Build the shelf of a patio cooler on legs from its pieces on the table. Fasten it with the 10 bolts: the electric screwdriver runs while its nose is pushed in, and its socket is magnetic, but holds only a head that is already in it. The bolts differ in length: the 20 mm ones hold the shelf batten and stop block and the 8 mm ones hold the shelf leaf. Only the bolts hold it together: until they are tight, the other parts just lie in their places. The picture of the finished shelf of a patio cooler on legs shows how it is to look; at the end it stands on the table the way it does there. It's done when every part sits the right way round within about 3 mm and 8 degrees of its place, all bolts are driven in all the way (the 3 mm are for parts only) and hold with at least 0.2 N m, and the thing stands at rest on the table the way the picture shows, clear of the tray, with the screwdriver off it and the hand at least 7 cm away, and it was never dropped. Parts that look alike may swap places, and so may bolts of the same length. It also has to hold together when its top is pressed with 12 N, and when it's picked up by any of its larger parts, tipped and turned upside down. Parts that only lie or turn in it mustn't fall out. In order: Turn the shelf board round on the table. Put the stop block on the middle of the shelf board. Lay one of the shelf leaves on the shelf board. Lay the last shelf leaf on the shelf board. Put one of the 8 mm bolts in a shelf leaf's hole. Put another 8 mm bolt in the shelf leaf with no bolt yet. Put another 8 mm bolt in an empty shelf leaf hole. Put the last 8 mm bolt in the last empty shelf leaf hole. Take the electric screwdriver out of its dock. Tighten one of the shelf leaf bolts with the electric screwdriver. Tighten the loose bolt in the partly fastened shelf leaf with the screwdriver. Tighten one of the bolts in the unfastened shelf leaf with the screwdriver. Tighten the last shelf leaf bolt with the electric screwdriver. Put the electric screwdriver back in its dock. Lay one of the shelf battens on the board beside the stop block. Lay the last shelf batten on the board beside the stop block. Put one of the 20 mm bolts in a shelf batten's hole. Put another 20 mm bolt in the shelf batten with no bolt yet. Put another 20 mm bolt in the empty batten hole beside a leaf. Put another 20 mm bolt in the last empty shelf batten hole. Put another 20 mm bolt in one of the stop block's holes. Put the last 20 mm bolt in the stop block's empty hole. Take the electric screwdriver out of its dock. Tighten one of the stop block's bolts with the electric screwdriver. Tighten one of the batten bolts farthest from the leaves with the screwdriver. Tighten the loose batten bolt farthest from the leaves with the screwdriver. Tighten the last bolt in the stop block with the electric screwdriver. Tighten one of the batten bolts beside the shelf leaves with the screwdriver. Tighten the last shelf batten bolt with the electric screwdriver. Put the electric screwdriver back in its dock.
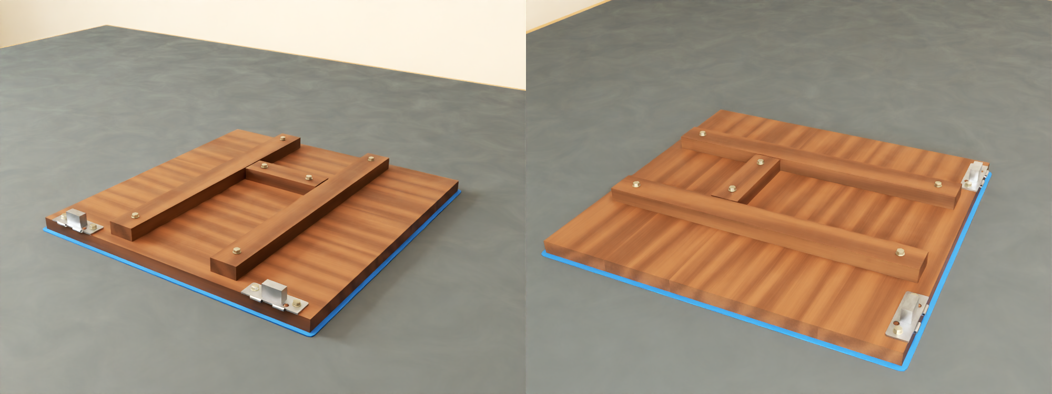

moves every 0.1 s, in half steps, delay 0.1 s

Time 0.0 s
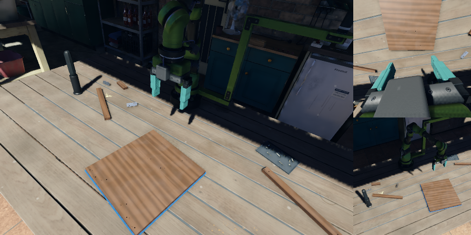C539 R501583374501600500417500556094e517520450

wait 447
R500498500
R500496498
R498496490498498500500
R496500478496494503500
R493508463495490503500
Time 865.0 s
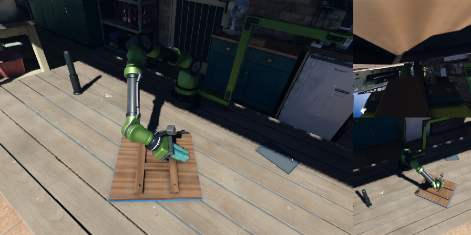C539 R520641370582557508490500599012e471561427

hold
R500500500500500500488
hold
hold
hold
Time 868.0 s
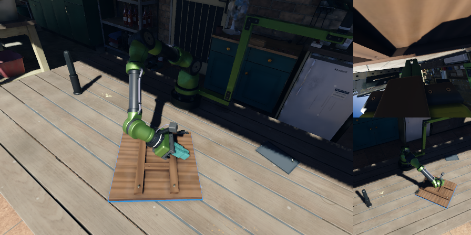C539 R520639370579561508490500599006e474556428

R491484494498500533500
R488486492497500535500
R488490490495502536500
R486490489494502534500
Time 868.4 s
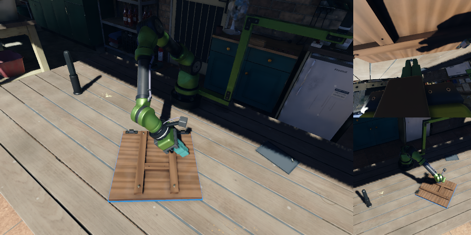C539 R518635369561579506490500600006e482546430

R484492489496500533500
R481494487497500535500
R483494487497500535500
R483494487497500535500
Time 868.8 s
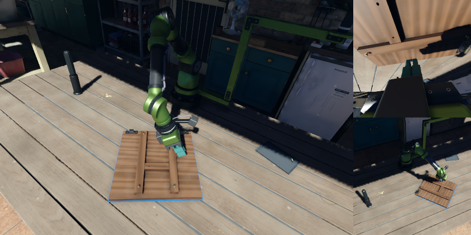C539 R515633367539592503491500600006e492538430

R484496489495500536500
R484496489494502534500
R481498487496502533500
R481498487497500535500
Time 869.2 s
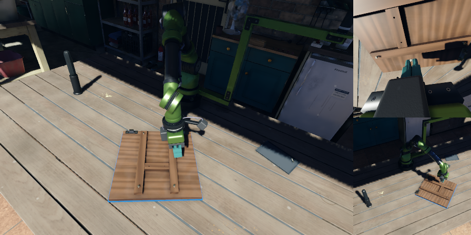C539 R511632364514599500491501600006e502534430

R483498487497500535500
R483498487497500535500
R483500487497500535500
R486502489495500536500
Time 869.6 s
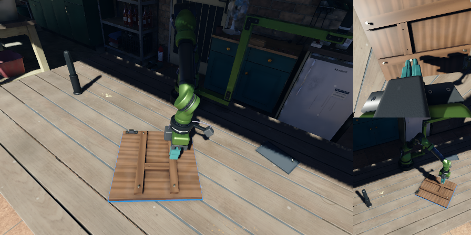C539 R507632361487599498491501600006e511533428

R486504491495500536500
R486506493496500533500
R491508494497500527500
R495510495498500519500
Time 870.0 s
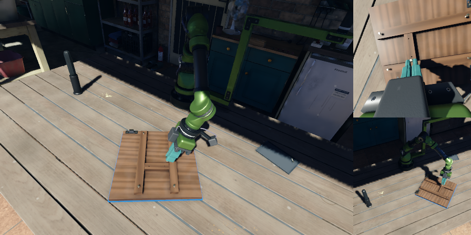C539 R504632359464593496491501600006e520534425

R498510498498500513500
R500508500
R500506500
hold
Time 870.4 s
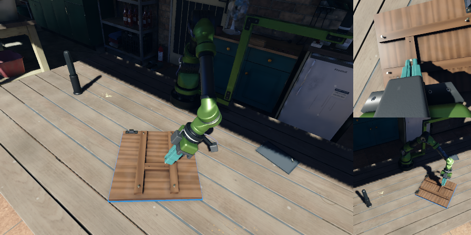C539 R503634359452588495491502600006e523536423

hold
hold
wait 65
R500502500
R500506500
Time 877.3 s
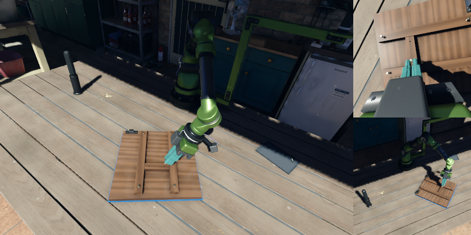C539 R503635358453588495491501600006e523536423

R500512500498500500500
R500516500
R500512500
R500508502
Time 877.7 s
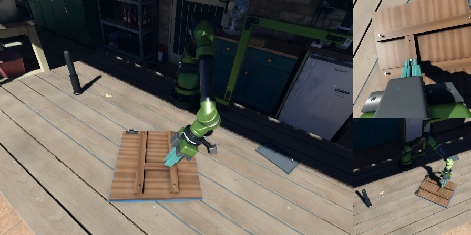C539 R503637358452588494491502600006e524537422

R500506500
hold
R498502500
R496502501
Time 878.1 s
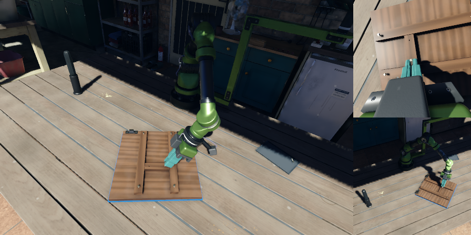C539 R503638358452588494491502600006e524538421

hold
R500500498
hold
R502500500
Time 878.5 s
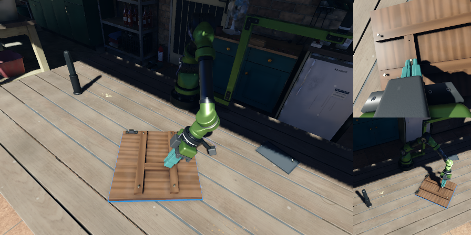C539 R503639358453588494491502600006e524538421

hold
R502500502
R503500504
hold
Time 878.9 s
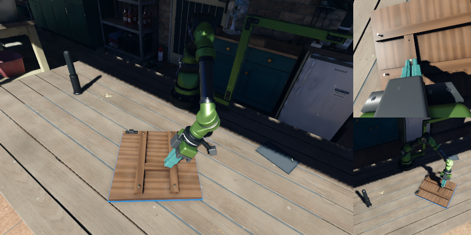C539 R503639359452588494491502600006e524538421

R498500502
hold
R496500501500500500500
R497500496
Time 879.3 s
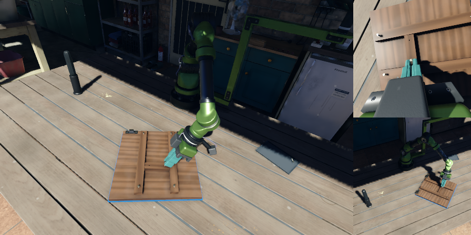C539 R503639359452588494491502600006e524538421

hold
R502502498
R502502500
hold
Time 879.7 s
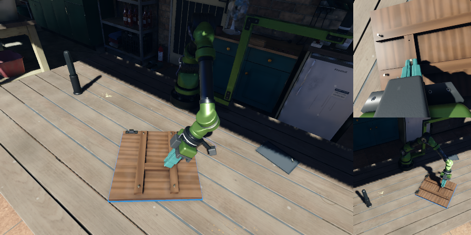C539 R503639358452588494491502600006e524538421

R500502500
hold
hold
hold
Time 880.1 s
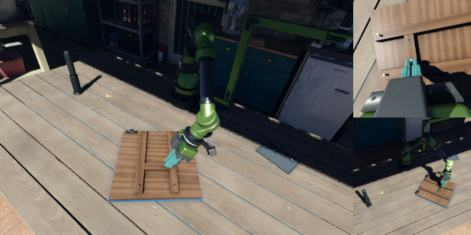C539 R503639359452588494491502600006e524538421

hold
hold
hold
hold
hold
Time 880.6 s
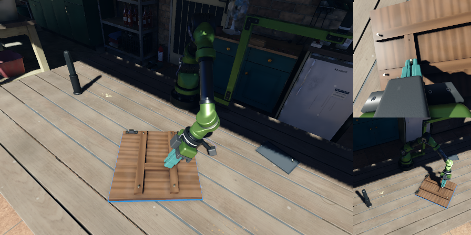C539 R503639358452588494491503600006e524538421

hold
R500500500500500500515
R500502500500500500504
R500500500
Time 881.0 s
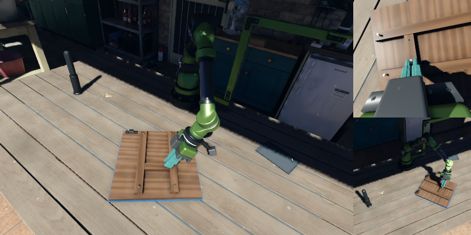C539 R503639358452588494491503600006e524538421

R500494500
R500484500500500500516
R500474500
R500468500e491486514
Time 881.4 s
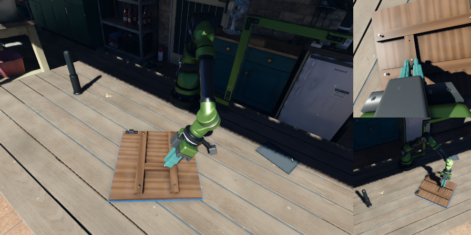C539 R503637359452588494491502600010e524537422

R500470500
R500480500
R500490500
hold
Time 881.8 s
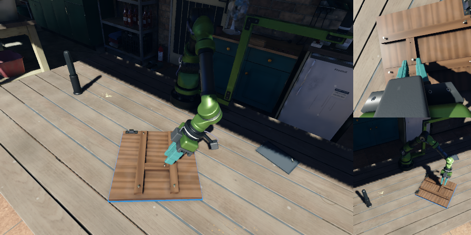C539 R503631359452588493491503600022e523535424

hold
hold
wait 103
R500498500
R500494500500498500500
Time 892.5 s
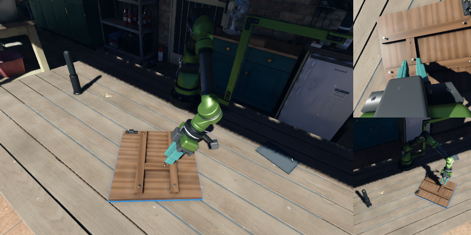C539 R503631359452588494491502600022e523535424

R502488500500494498503
R506484501499488496500
R513482504501480496500
R521482504503474493495
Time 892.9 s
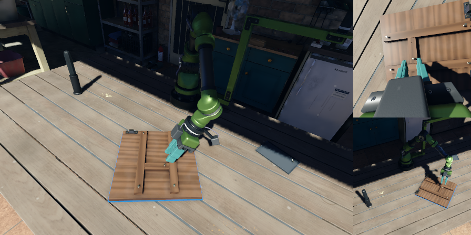C539 R504628359454588490484503599025e522533427

R525486503502470491500
R529490504502466491500
R532492506504466491505
R533494504504466491500
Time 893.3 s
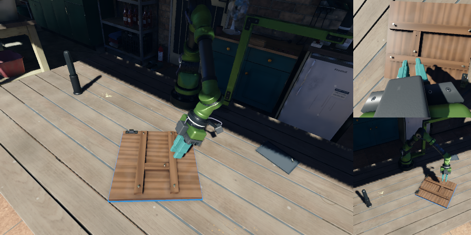C539 R510626360463591482461503592020e520529432

R533496504505464493500
R536494505505464493500
R536496505507466493500
R535496503507466493500
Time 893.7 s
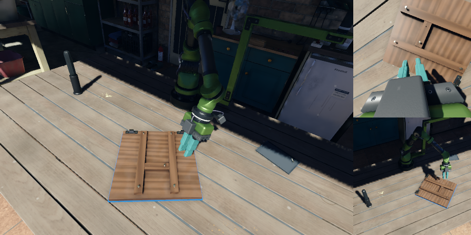C539 R516625360473593477441503581020e519527436

R535496503507466493500
R535496503507464495500
R533498504507464495500
R535498503509466494500
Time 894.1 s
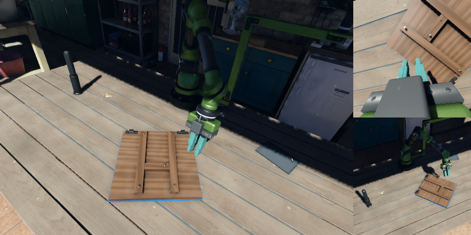C539 R525624361485596476420502559020e517526438

R536500505509466494500
R536500505509466496500
R536498505507466496500
R535496503507464496500
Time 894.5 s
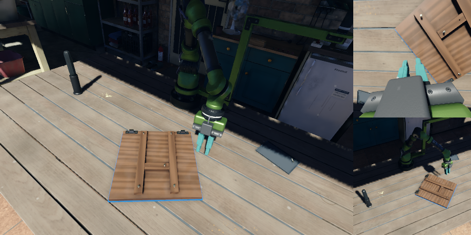C539 R532623362493598479408502540020e515527437

R538498505510464498500
R538500505510466498500
R538500505510466500500
R538500505510466500500
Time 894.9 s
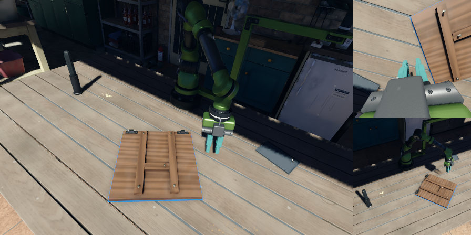C539 R541623363501599486401502511020e514528434

R538498505508464500500
R536500505508464500500
R534502506508466500500e498516478
R536502507509466502500
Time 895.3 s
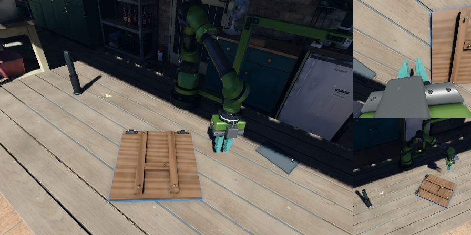C539 R549623364503600493401502484020e514531430

R536500505509466502500
R536500505509466504500
R536502505509466504500
R536502505509464504500
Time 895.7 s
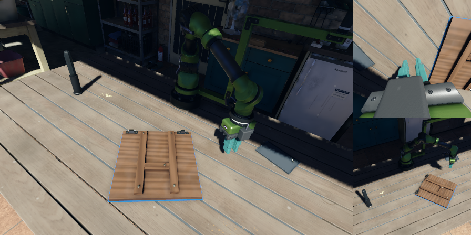C539 R556623365502600500408502462020e516535425

R536502505507466505500
R536502505507466505500
R536500505507466505500
R534502506505466507500
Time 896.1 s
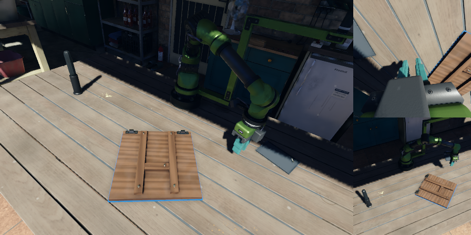C539 R565623367497600507423502436020e521538420

R534502506505464507500
R536502507505464507500
R538502505505466507500
R537502503504466509500
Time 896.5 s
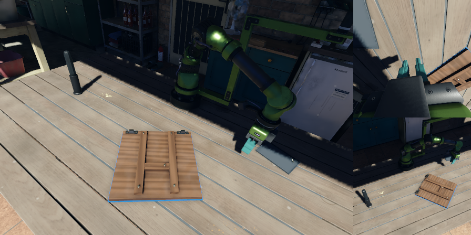C539 R573624368490599509443501418020e527542417

R535500501504466509500
R535500503504466507500
R538502505504464507500
R538504505502464510500
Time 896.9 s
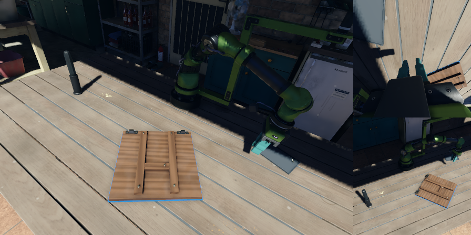C539 R580624369482598508463501407020e536546415

R537506503500466510500
R538506505500466508500
R536504505500464508500
R536502505500464508500
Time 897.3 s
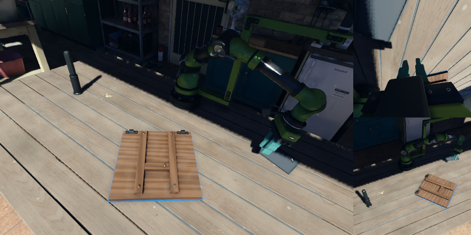C539 R589625370473596502493500400020e545550415

R538504507500466510500e531520500
R538504505500466510500e526524495
R533506504498466509500e519524494
R533506504498464509500e517522495
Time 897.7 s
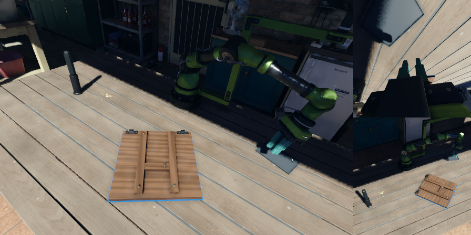C539 R597626371466594494519501402020e552554415

R535506503496464509500e517522495
R538506505496464509500e518522497
R536506505495464507500e516520499
R534506506495466507500e514516499
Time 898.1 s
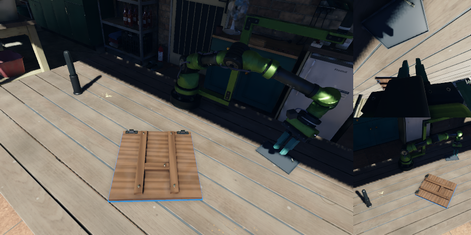C539 R604627372463592483542500409020e556559414

R534508506495466507500e515516501
R536508505493464507500e515514501
R535510503493464507500e512516500
R535510503493466505500e510516498
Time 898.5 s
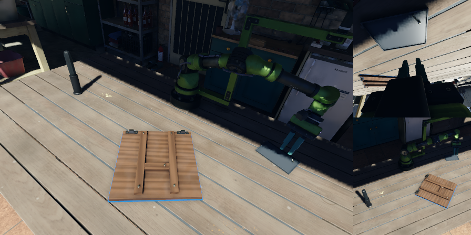C539 R612629373465588468567500426020e560562414

R533510504493466505500e507516496
R533512504493464505500
R531514504493464505500
R529516502493466504500e502508498
